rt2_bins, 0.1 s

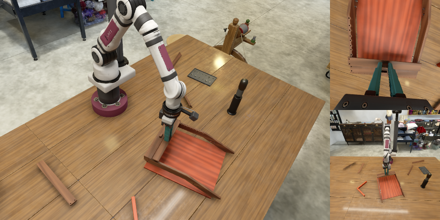R 371 -10 98, 0 0 -100, 28 -96 0, 17. Camera 682 -484 829, -41 56 -72, 75 65 8

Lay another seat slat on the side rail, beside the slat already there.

0 128 128 127 128 128 128 226
